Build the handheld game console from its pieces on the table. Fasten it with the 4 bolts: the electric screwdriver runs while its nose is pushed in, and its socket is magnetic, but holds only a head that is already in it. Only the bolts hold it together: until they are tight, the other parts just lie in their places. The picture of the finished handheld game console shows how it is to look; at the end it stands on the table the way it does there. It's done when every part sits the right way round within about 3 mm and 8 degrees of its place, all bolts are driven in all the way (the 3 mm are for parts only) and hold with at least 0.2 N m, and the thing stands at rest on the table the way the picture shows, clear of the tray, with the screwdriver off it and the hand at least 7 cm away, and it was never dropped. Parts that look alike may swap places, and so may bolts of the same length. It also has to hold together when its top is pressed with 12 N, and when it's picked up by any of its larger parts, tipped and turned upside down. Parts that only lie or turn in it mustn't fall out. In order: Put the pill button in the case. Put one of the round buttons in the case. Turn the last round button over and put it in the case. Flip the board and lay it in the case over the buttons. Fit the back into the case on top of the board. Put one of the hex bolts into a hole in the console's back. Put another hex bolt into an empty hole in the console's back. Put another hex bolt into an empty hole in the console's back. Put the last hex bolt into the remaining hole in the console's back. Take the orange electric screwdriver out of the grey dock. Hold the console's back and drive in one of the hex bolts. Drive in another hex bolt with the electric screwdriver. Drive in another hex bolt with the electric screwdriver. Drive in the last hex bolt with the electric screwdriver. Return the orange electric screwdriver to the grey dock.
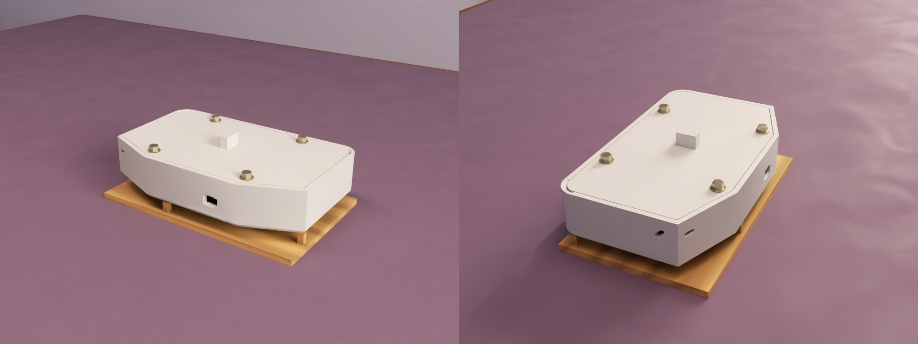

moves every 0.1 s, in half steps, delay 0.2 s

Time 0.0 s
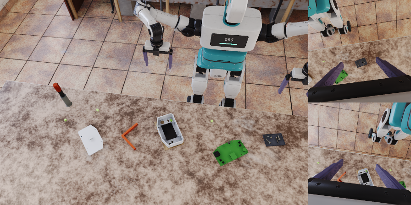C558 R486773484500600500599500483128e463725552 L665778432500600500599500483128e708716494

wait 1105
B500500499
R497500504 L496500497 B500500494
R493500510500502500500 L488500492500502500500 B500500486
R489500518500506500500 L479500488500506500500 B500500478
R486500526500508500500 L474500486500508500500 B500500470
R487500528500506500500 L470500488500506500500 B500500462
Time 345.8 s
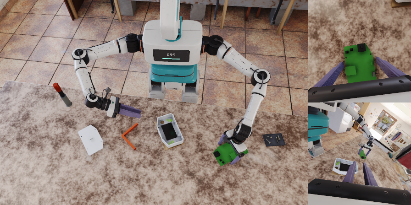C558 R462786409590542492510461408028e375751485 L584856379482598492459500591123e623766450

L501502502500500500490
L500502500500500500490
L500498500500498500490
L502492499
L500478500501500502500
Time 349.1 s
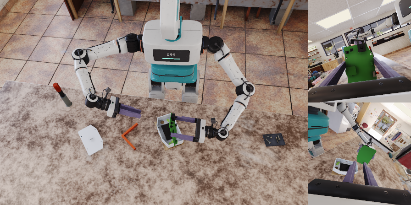C558 R462786409590542492510461408028e375751485 L500797398402486517513524596109e607795449

R489502481 L441466514490500536500
R480510461 L442468514492498535500
R473522442 L442466514492496535500
R479534435 L444468513491496533500
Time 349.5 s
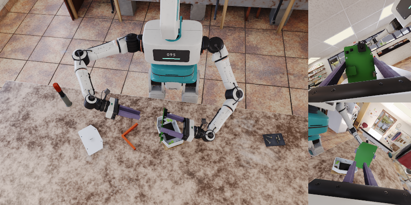C558 R460787405590542492510461408028e377751482 L487789401410461519505533594109e592805449

R496542444 L446470512493496532500
R513538461 L456476509496496529500
R523526478 L470482507496498520500
R523514492 L483488506498498510500e476500496
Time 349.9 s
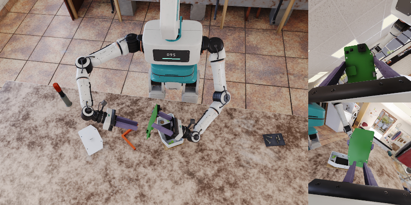C558 R459795393590542492510461408028e383755471 L476783403421441519493538592109e575811450

R515508500
R506504499
hold
R500500500
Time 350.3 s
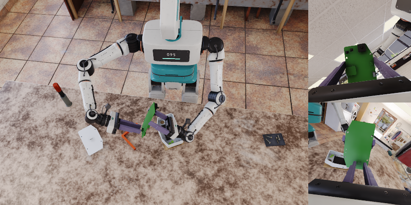C558 R462797392590542492510461408028e384756469 L474781404424438518491539592109e572811450

L500500500498500501500
hold
hold
hold
L500498500
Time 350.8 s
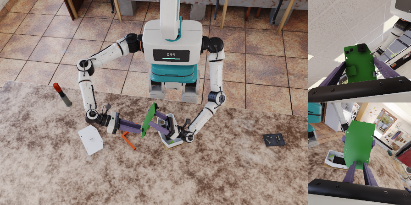C558 R462797392590542492510461408028e384756469 L474781404424438519490540591109e572811450

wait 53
R504502500
R506502499
R509504500
R512504501
R510504502
